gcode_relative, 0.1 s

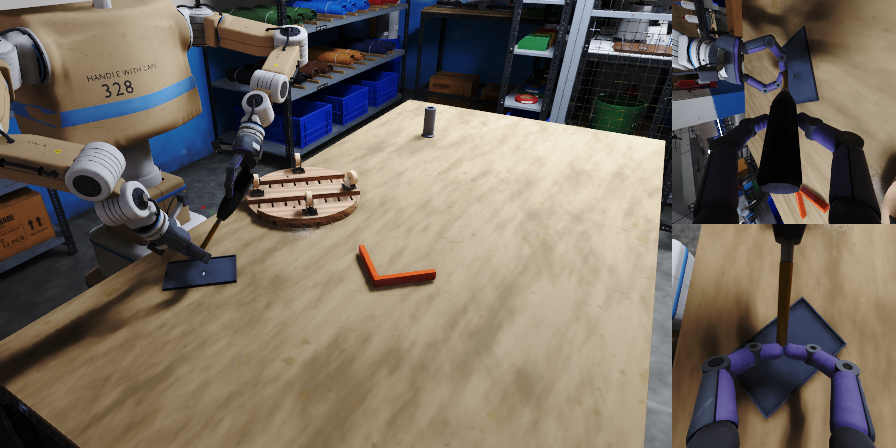R 454 -203 36, 0 58 -82, 100 0 0, 0, tips 0 -9 130, 0 7 130. L 452 -82 126, 27 -77 -58, -24 53 -81, 26, tips 0 20 145, 0 -22 145. Base. Camera 1130 -748 606, -45 73 -51, 85 52 0

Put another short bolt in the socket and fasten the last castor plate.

T1 G91 G1 X0.0 Y0.0 Z0.0 A0.0 B0.0 C0.0 S5.0
T2 G91 G1 X0.0 Y0.0 Z0.0 A0.0 B0.0 C0.0 S10.9
